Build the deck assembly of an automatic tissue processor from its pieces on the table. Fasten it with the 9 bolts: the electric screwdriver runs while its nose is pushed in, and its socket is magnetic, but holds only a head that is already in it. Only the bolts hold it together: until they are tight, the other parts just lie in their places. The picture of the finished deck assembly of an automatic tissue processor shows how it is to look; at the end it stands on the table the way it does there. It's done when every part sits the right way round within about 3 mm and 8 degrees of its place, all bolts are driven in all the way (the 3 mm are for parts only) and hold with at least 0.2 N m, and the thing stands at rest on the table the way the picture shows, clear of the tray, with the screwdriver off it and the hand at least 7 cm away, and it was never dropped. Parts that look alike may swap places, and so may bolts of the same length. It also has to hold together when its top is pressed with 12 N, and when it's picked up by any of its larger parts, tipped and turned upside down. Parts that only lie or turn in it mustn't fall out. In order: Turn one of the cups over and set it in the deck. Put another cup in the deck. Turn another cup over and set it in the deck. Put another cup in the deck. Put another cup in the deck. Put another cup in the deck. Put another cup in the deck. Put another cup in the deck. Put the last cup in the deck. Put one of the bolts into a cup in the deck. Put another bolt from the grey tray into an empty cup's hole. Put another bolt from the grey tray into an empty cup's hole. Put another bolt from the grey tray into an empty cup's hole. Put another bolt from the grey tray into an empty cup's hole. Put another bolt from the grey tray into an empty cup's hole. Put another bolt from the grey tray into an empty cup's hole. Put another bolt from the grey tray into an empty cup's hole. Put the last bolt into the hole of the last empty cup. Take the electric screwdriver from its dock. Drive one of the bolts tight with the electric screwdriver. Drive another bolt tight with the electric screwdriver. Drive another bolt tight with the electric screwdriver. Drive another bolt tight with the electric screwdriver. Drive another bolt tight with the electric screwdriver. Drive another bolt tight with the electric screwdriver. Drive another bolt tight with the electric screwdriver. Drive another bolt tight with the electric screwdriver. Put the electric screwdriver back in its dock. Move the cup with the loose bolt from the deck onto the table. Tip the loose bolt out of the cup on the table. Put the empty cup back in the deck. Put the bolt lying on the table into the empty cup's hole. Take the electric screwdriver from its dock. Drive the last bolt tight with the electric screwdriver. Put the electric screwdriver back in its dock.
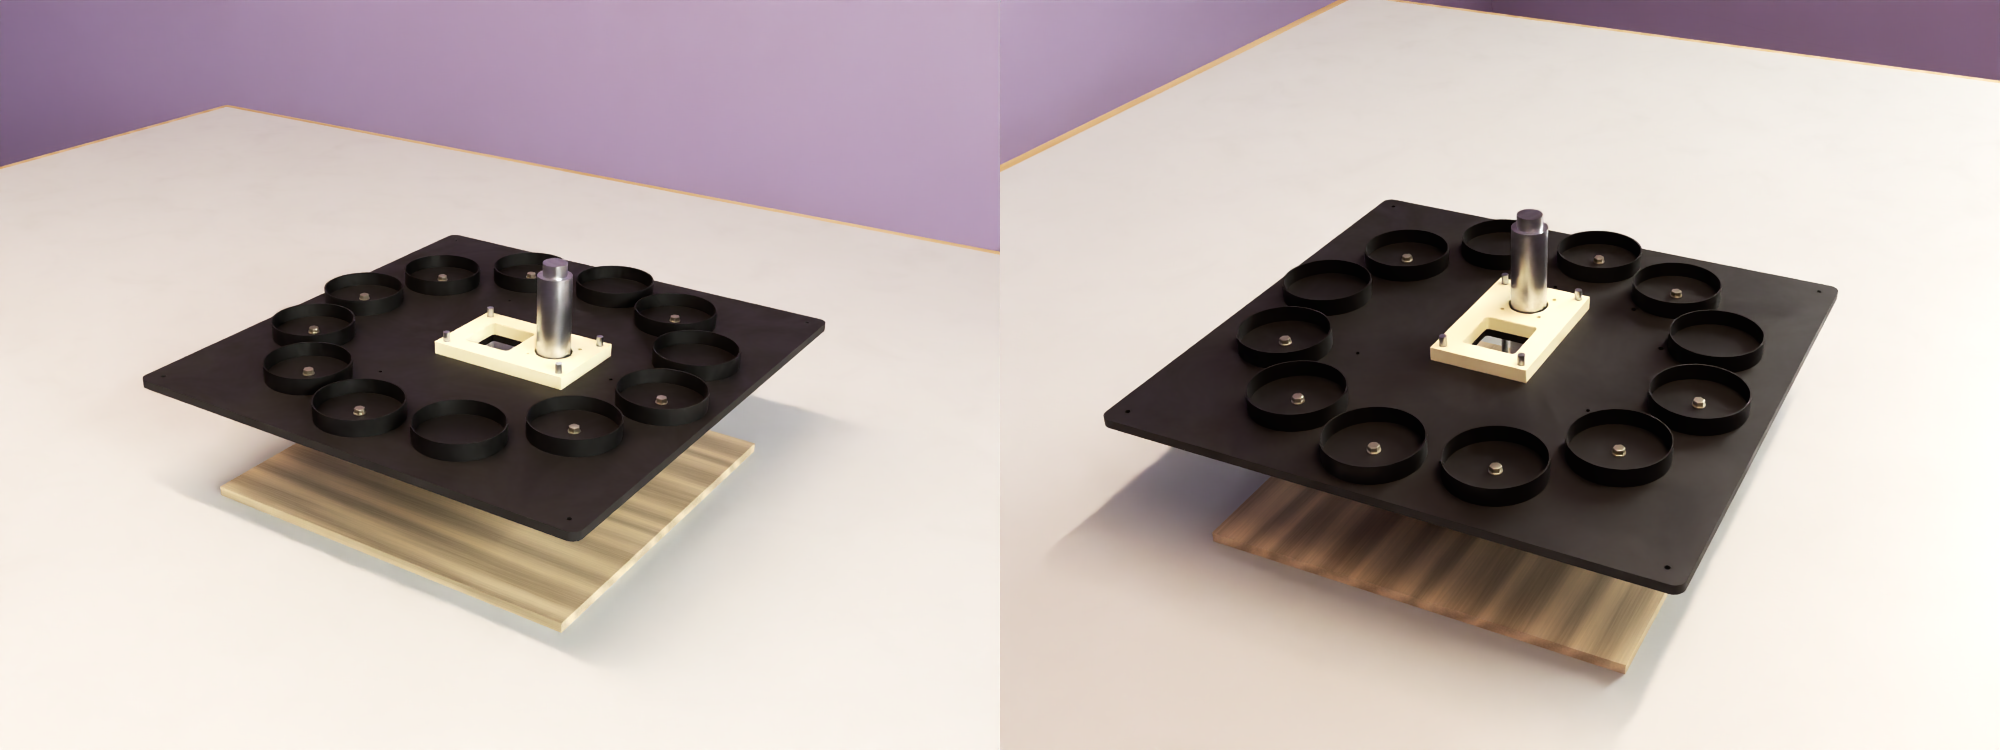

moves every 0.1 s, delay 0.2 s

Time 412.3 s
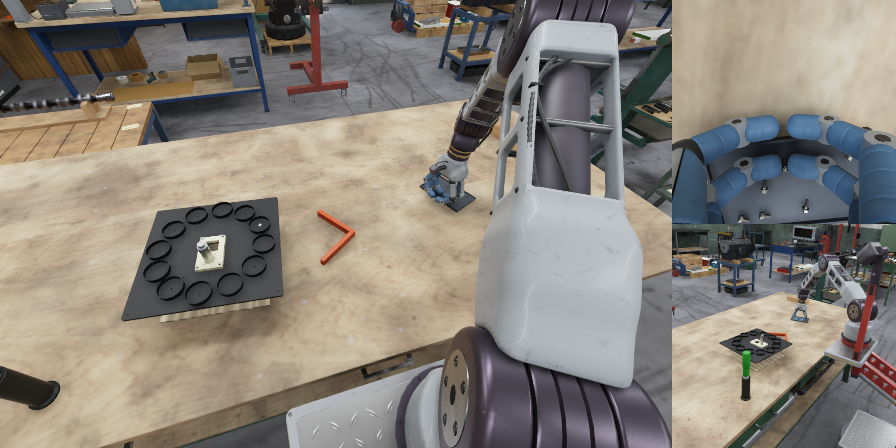C548 R581652412489599494448500586005t518489631i518510631m482510631r482490631e567526350 E484548

Ri500495500m500495500r500505500
Ri500498500m500498500r500502500
Rt500502499i500497498m500496498r500504498
hold
Ri500496497
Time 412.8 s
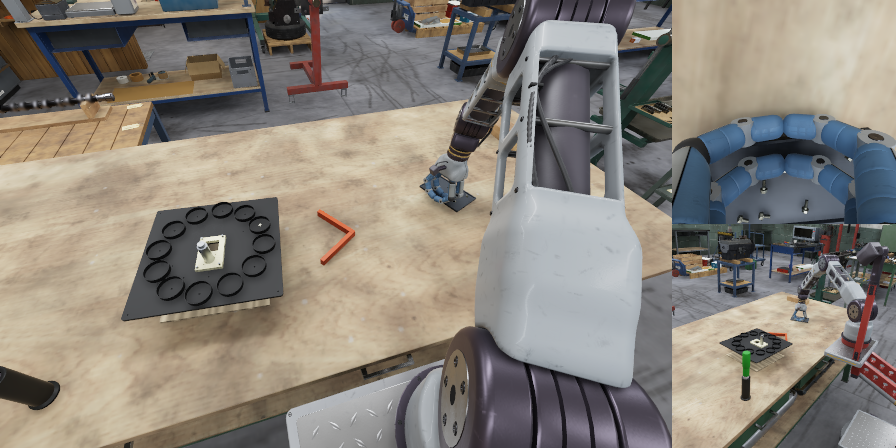C548 R581652412489599494448500586000t518493631i518507631m482507631r482493631e567526350 E484548

Ri500496498
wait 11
R500498499
R498493497500501500500
R493489493499502499500
R482488485497503497500
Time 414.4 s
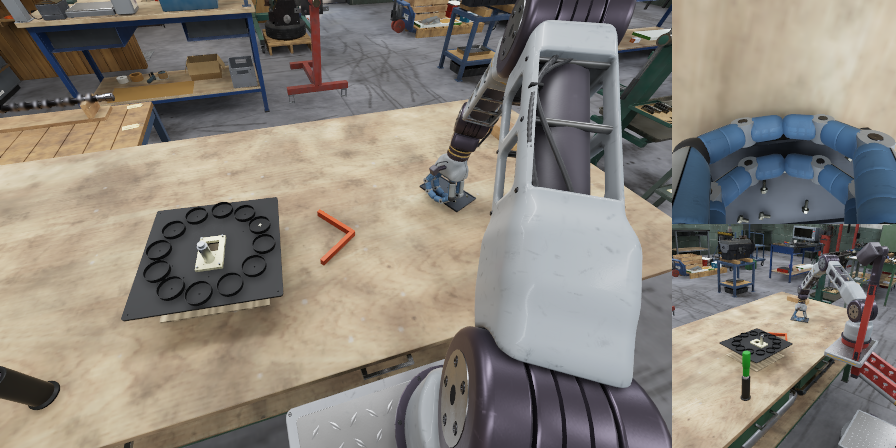C548 R581652412489599494448500586000t518493631i518506630m482507631r482493631e567526350 E484548

R474489478495504496500
R469491473494506496500
R468494471494507496500
R467498471493507496500
R467501471493506496500
